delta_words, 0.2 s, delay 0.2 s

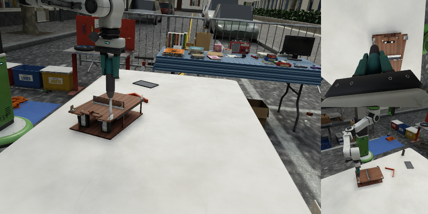R -165 243 938, 0 100 0, -96 0 27, 32. Base. Camera 1266, 2 36 93, 100 -7 0

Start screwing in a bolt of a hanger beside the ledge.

R right 1 near 2 ccw 18 close 32
